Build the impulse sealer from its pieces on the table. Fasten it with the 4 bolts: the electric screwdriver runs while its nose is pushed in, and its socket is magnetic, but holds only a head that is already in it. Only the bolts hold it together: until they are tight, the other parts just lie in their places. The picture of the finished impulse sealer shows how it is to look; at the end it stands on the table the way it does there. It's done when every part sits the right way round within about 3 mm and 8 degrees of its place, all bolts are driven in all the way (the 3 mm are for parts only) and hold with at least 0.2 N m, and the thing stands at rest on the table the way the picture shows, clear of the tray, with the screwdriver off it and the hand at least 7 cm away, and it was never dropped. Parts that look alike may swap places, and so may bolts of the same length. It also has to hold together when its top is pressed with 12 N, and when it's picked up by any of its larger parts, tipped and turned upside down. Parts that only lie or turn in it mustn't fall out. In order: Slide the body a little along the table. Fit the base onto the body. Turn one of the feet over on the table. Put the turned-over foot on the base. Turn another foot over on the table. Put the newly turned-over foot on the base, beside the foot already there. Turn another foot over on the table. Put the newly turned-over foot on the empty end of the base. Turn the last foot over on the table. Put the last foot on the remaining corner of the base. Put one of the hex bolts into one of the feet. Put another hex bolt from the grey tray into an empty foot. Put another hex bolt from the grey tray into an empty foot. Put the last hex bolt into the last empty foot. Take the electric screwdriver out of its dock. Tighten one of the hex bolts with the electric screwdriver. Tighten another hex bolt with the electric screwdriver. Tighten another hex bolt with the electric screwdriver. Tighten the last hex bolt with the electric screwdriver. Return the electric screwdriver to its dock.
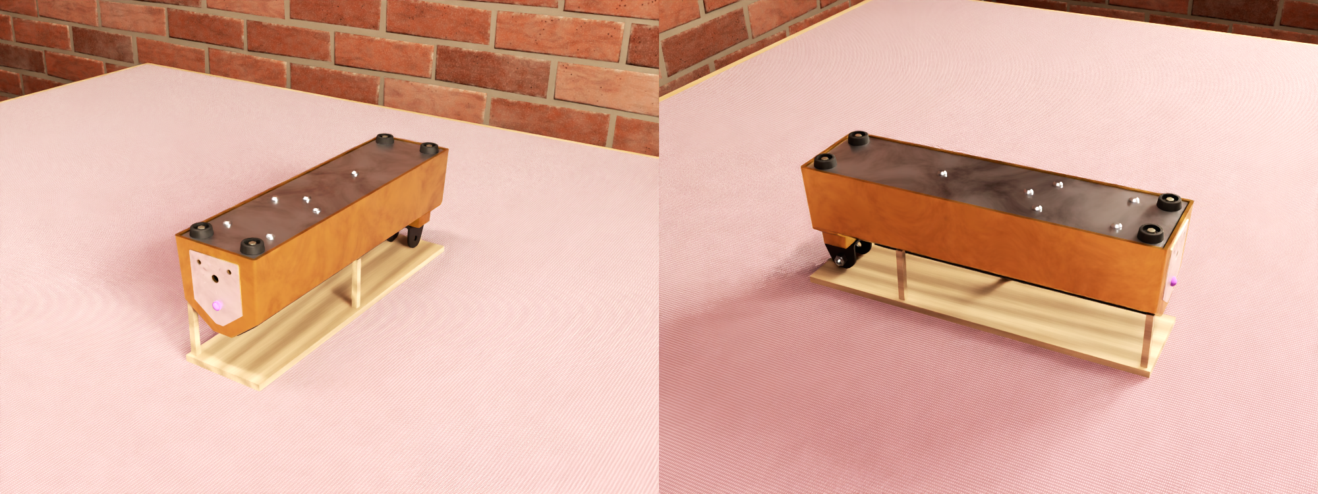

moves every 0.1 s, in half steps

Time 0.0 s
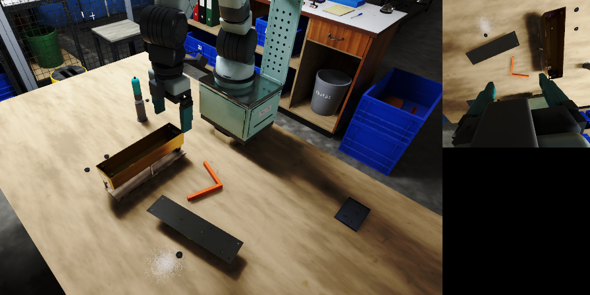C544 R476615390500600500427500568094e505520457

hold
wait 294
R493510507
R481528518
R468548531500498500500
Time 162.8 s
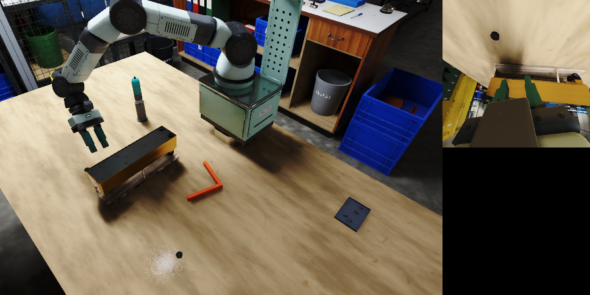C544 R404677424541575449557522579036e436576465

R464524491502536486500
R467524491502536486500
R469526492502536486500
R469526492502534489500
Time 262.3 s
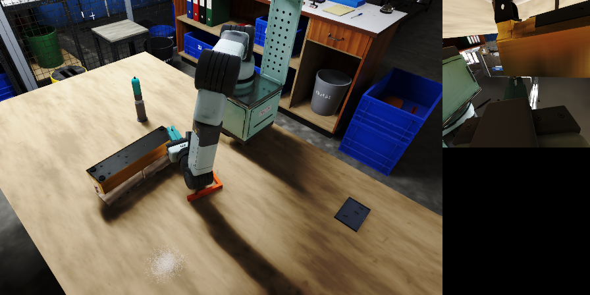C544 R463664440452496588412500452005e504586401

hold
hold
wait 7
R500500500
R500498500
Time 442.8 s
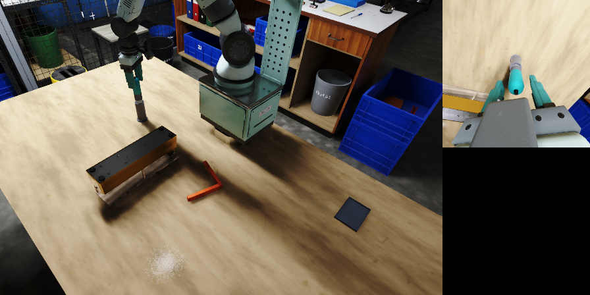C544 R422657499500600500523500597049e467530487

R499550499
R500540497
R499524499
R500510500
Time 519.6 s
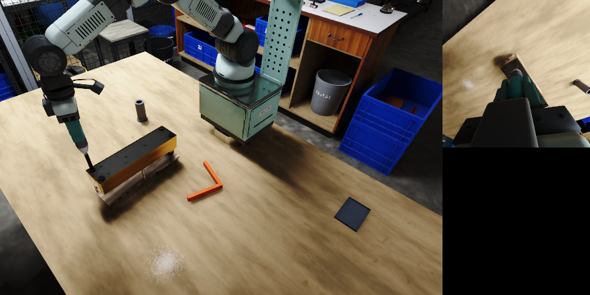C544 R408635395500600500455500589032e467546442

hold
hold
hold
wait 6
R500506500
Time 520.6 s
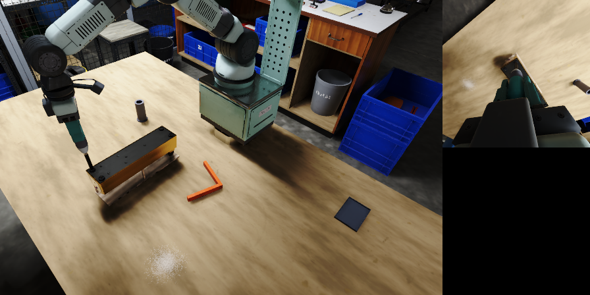C544 R408635395500600500455500589032e467546442

hold
hold
R500508500
hold
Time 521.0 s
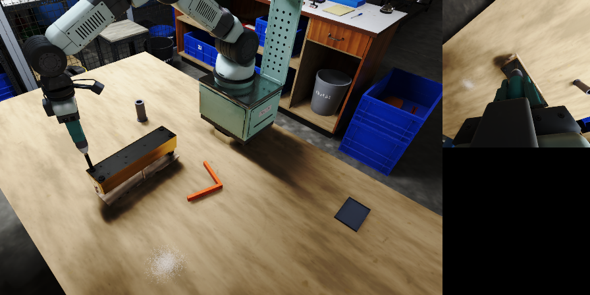C544 R408636395500600500455500589032e467546442

R500506500
hold
R500506500
hold
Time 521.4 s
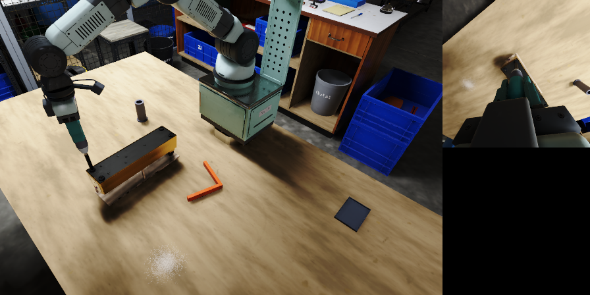C544 R408636395500600500455500589032e467546442

hold
R500508500
hold
hold
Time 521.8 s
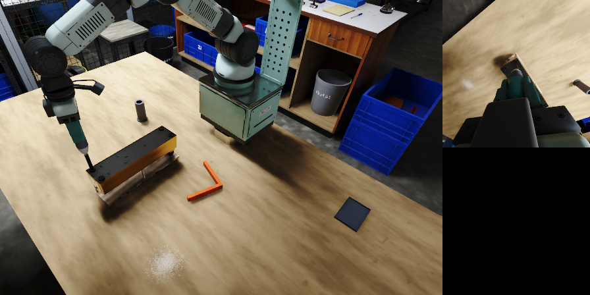C544 R408636395500600500455500589032e467547442

hold
hold
hold
hold
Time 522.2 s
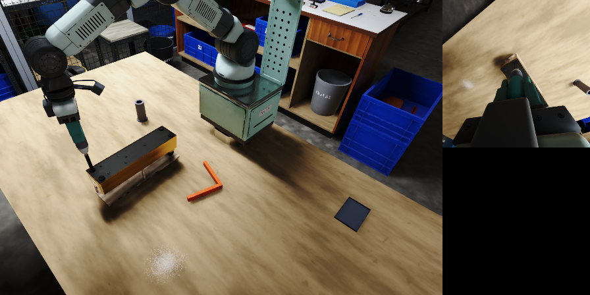C544 R408636395500600500455500589032e467547442

hold
R500508500
hold
R500506500
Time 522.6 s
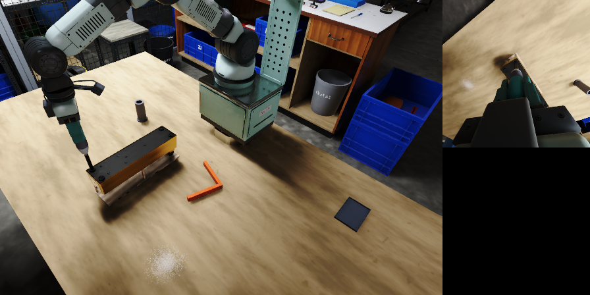C544 R408636395500600500455500589032e467547442

hold
R500506500
hold
hold
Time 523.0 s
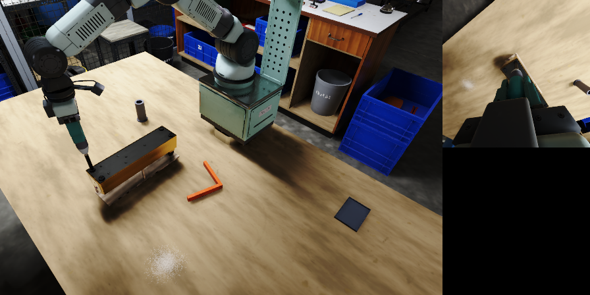C544 R408636395500600500455500589032e467547442

hold
R500508500
hold
R500506500
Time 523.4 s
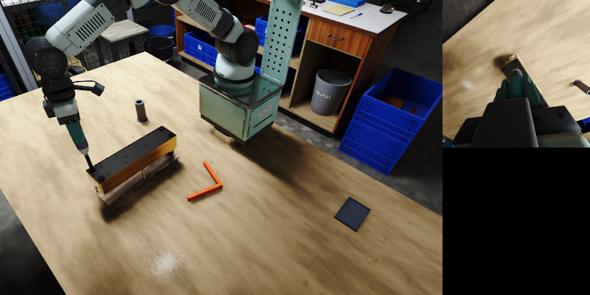C544 R408637395500600500455500589032e467547442

hold
R500506500
hold
hold
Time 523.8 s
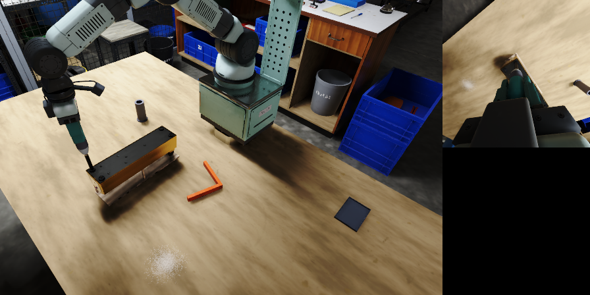C544 R408637395500600500455500589032e467547442

hold
R500508500
hold
R500506500
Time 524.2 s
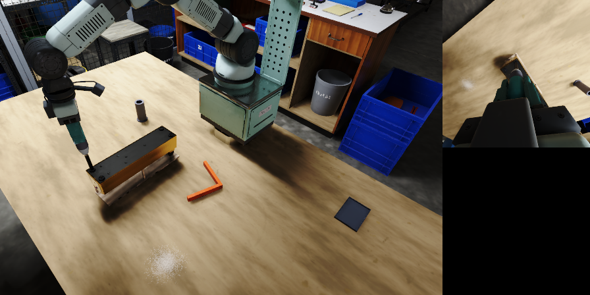C544 R408637395500600500455500589032e467547442

hold
hold
hold
hold
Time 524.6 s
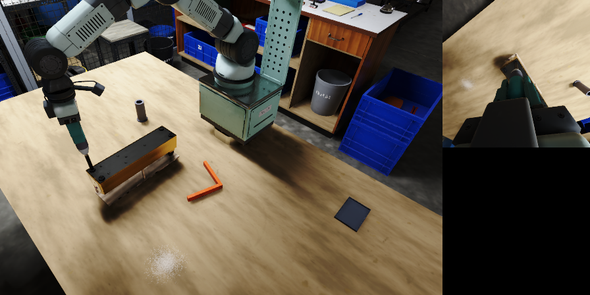C544 R408637395500600500454500589032e467547442

hold
R500508500
hold
R500506500
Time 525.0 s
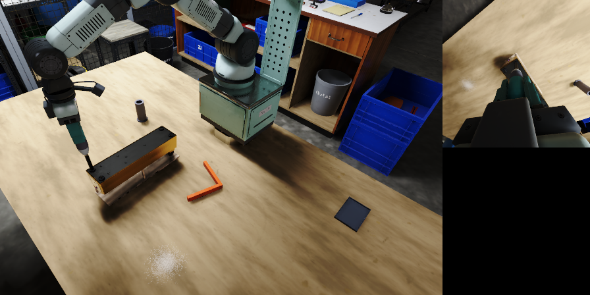C544 R408637395500600500455500589032e467547442

hold
hold
hold
hold
R500508500
hold
R500506500
hold
hold
hold
hold
R500508500
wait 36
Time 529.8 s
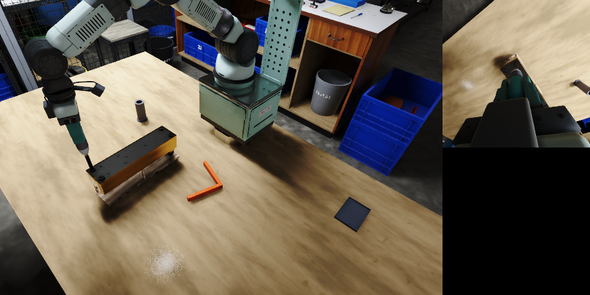C544 R408637395500600500455500589032e467547442

hold
hold
hold
hold
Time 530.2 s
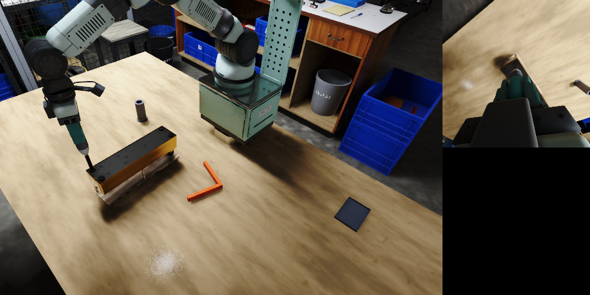C544 R408637395500600500455500589032e467547442

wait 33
R500502500
R500496500
R501486499
R504478496
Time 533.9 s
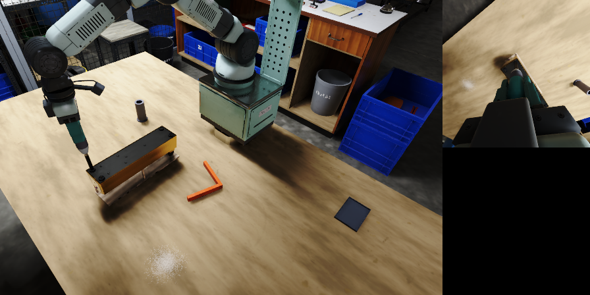C544 R409636395500600500455500589032e467546442

R512470484
R523474470
R530482462
R529490461
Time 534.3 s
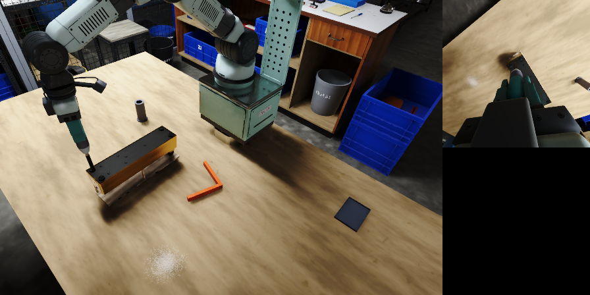C544 R412632391500600500455500589032e470545441

R523494470
R512498484
hold
hold
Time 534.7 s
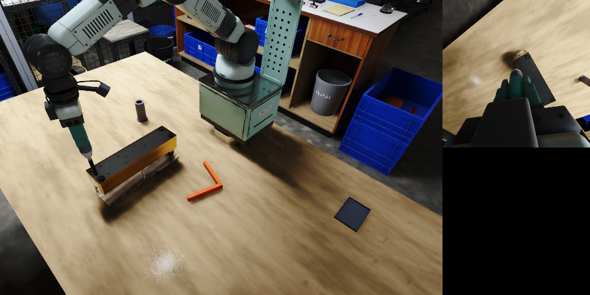C544 R416631385500600500455500589032e471546439

hold
hold
hold
R501498499
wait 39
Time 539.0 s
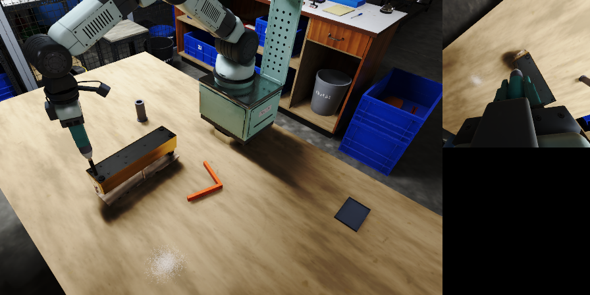C544 R416631385500600500455500589032e471546439

R503500503
R504504504
R509506505
R511506505
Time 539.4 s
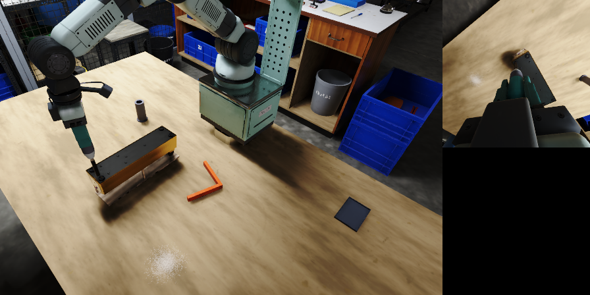C544 R417632386500600500455500589032e472545439

R510506504
R507508504
R503506503
R500506500
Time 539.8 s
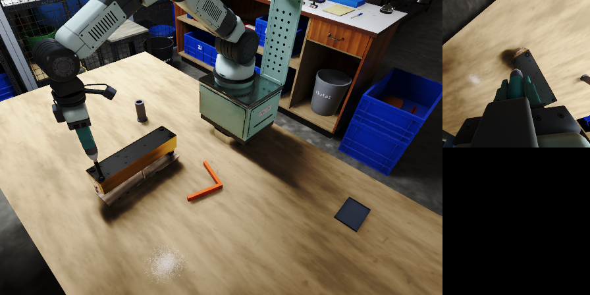C544 R419634387500600500455500589032e473544439

R500504500
hold
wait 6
R500500500
hold
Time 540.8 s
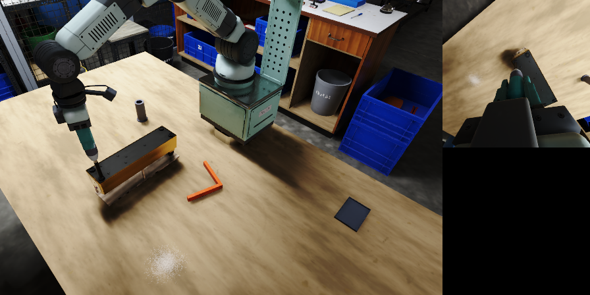C544 R419634387500600500455500589032e472544439

R500502500
hold
R500502500
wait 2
R500500500
R500500497
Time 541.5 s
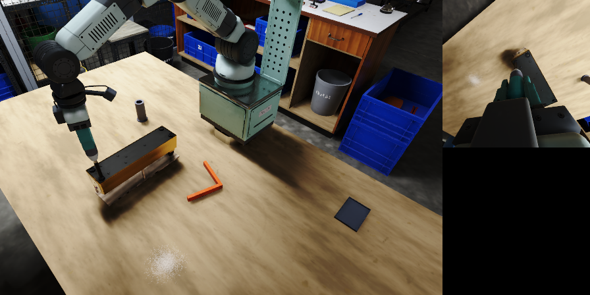C544 R418634387500600500455500589032e472544439

hold
R501500499
R501500501
hold
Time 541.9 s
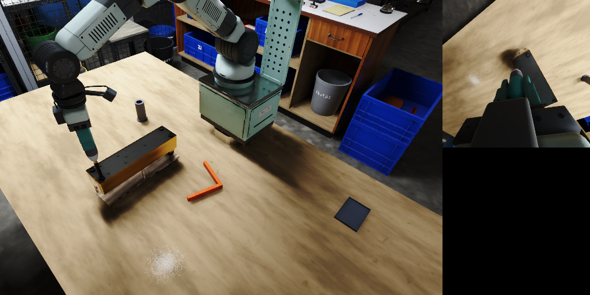C544 R419634386500600500455500589032e473544439

R500500503
R499500501
hold
hold
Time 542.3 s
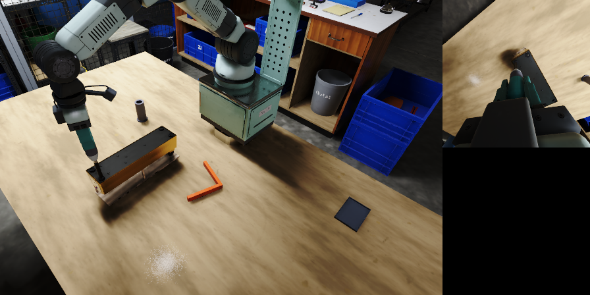C544 R419634387500600500455500589032e472544439

hold
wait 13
R500504500
hold
R500506500
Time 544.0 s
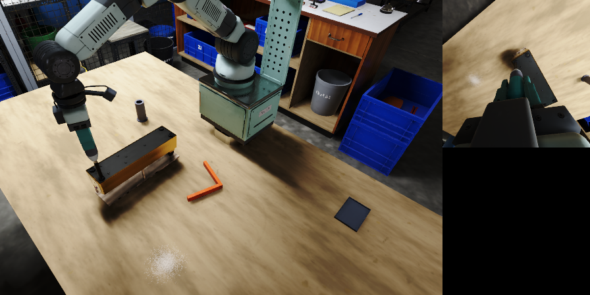C544 R418635387500600500455500589032e472545439

R500506500
hold
R500506500
hold
R500508500
hold
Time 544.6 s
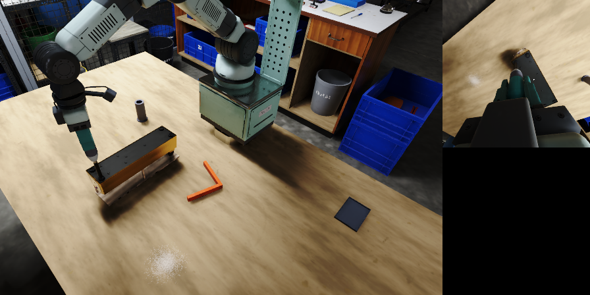C544 R418635387500600500455500589032e472545439

hold
hold
hold
R500506500
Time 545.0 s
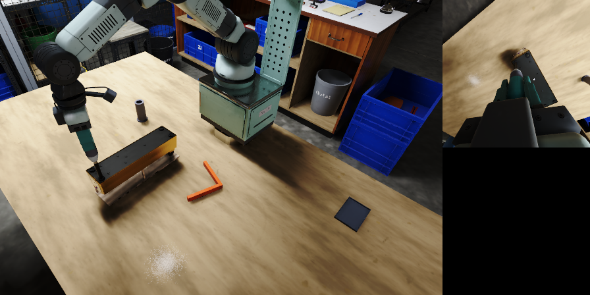C544 R418635387500600500455500589032e472545439

hold
hold
R501506499
hold
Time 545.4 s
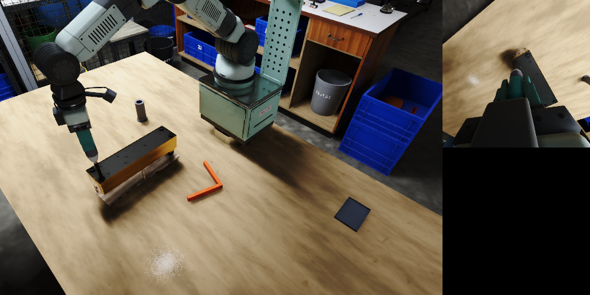C544 R418636387500600500455500589032e472545439

hold
R500506500
hold
hold
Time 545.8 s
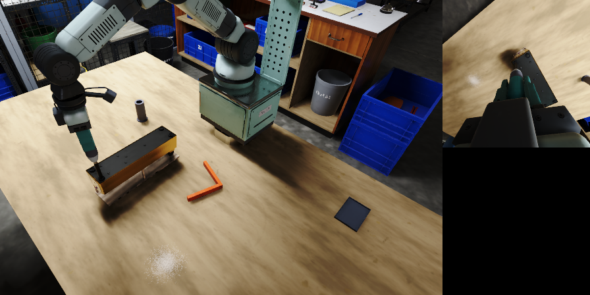C544 R418636387500600500455500589032e472545439

hold
hold
hold
hold
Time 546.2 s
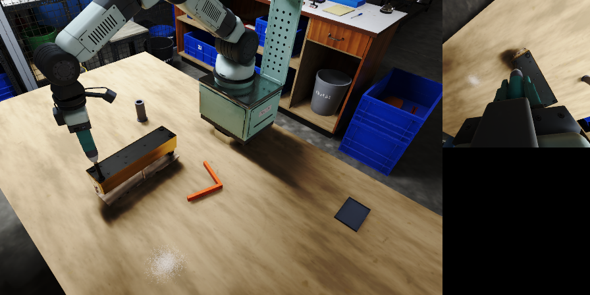C544 R418636387500600500455500589032e472545439

hold
hold
hold
R500508500
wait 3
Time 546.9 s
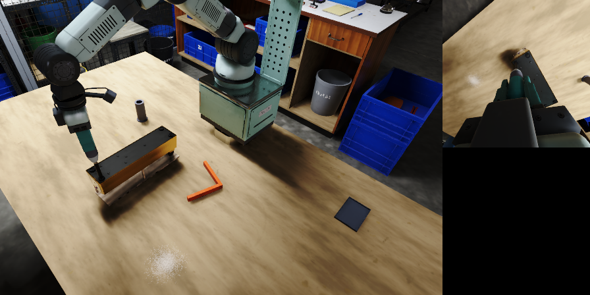C544 R418636387500600500455500589032e472545439

hold
hold
hold
R501508499
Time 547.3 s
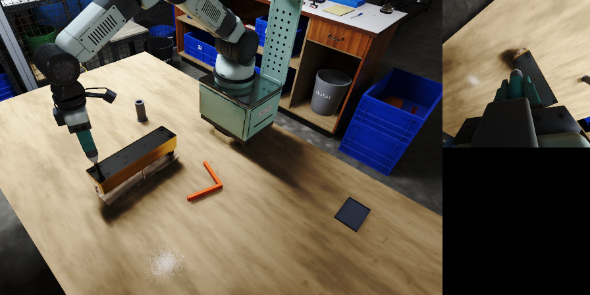C544 R418636387500600500455500589032e472545439

hold
hold
hold
hold
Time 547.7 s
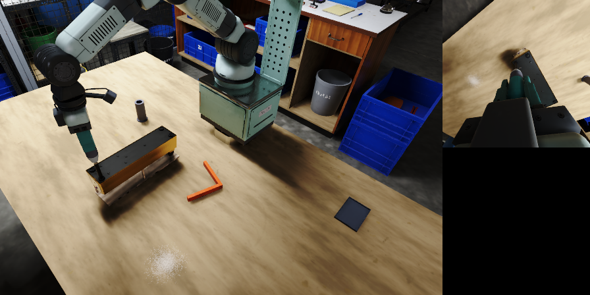C544 R418636387500600501455500589032e472545438

hold
R500508500
hold
hold
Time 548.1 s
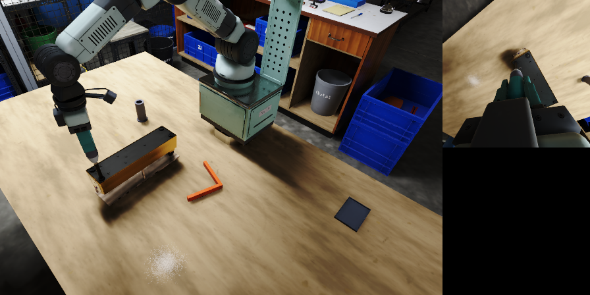C544 R418636387500600500455500589032e472545438

hold
hold
hold
hold
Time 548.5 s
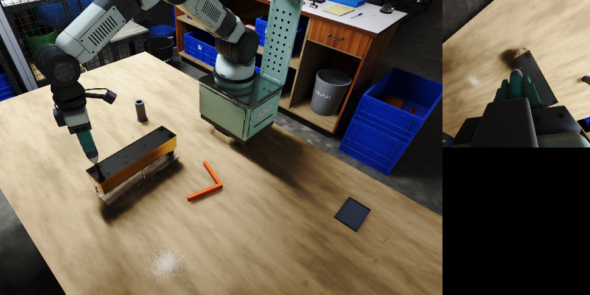C544 R418636387500600500455500589032e472545438

R500508500
hold
hold
hold
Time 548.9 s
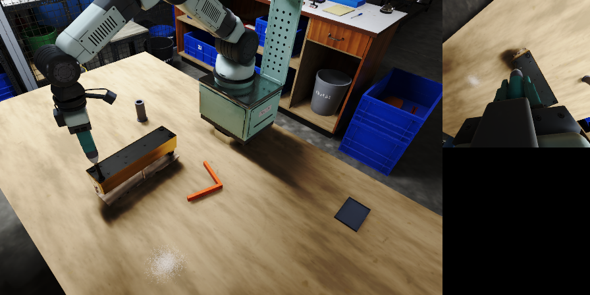C544 R418637387500600500455500589032e472545438

hold
R501508499
hold
hold
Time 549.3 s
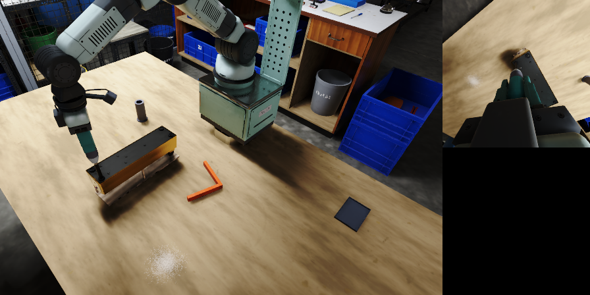C544 R418637387500600500455500589032e472546438

hold
hold
hold
R500508500
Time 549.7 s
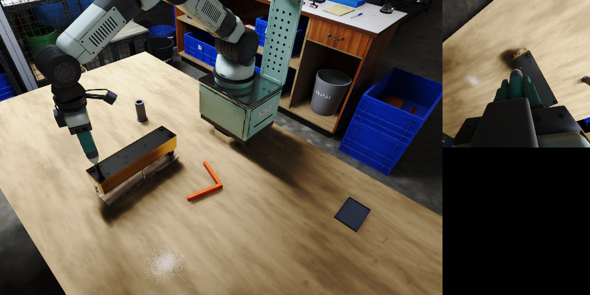C544 R418637387500600500454500589032e472546438

hold
hold
hold
hold
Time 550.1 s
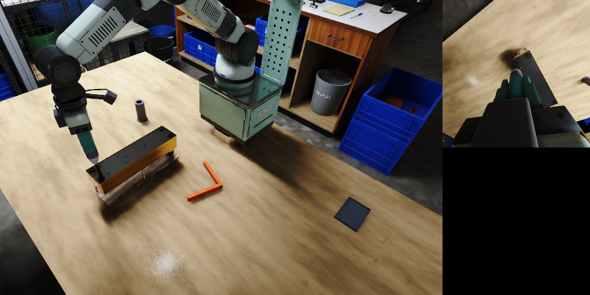C544 R418637387500600500454500589032e472546438

hold
hold
hold
hold
R500508500
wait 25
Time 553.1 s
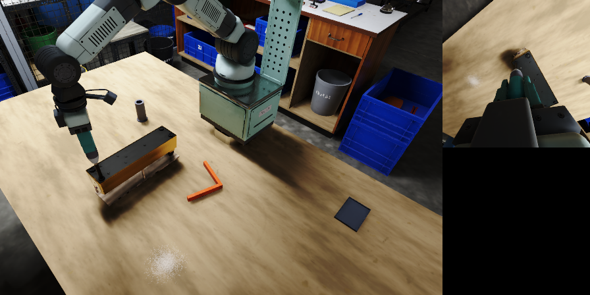C544 R418637387500600500455500589032e472546438

hold
hold
hold
hold
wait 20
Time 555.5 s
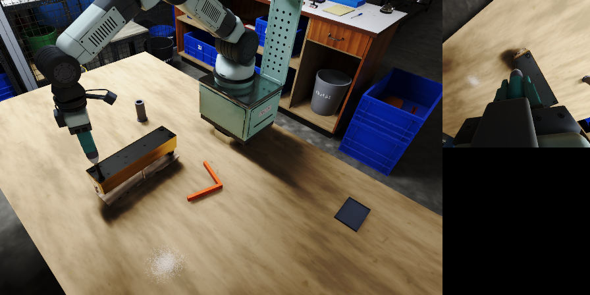C544 R418637387500600500455500589032e472546438

hold
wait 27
R501506499
R501498499
R501488501
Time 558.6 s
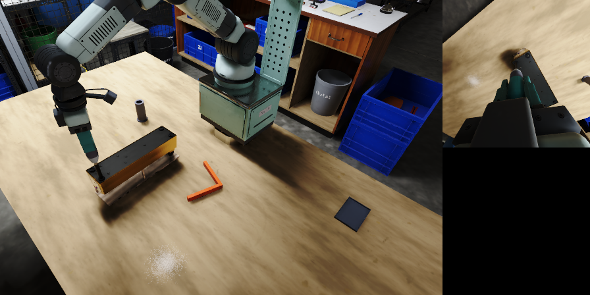C544 R418636387500600500455500589032e472545438

R500482508
R501474523500504500500
R501476548501508499500
R502486571500512500500
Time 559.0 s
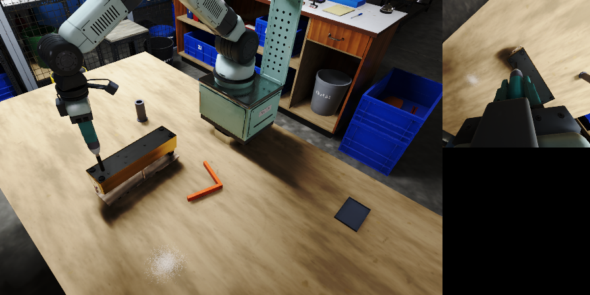C544 R419633394500600500459500591032e473541442

R500492591500516500500
R500496602500518500500
R502498606500520500500
R505500606501520499500
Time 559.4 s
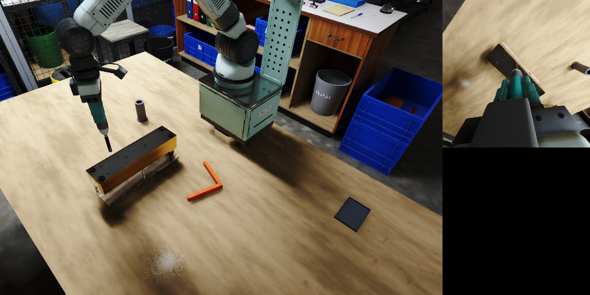C544 R419632415500600500471500596032e477532453

R506500607501520499500
R506500607500518500500
R505500609501520501500
R503500605501520499500
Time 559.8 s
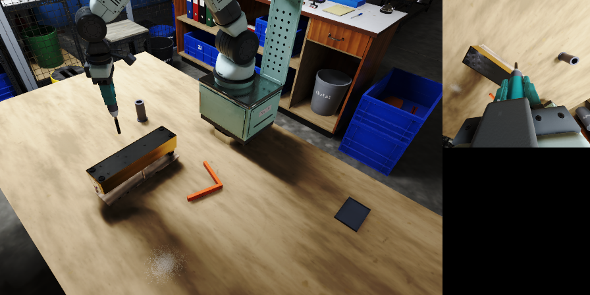C544 R420633438500600500485500599032e480526463

R503500605501518499500
R503500607500518500500
R503502607500520500500
R503502607500520500500
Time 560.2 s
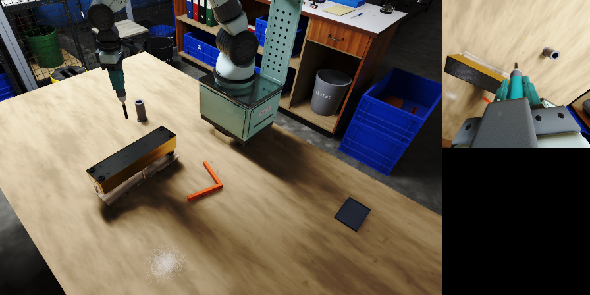C544 R421633461500600500500500600032e482523472

R505500609501520501500
R505500606501518501500
R506500605501518499500
R504502600501518499500
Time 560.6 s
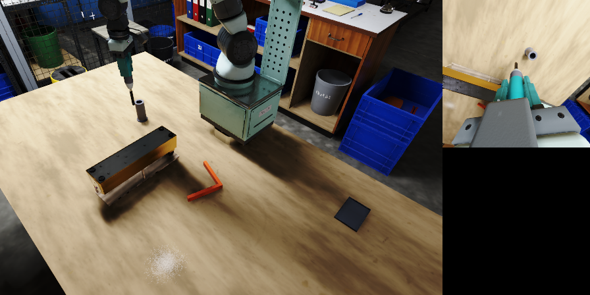C544 R422634484500600500514500599032e483521479

R503508596500518500500
R502520579500514500500
R502536554500510500500
R501548525
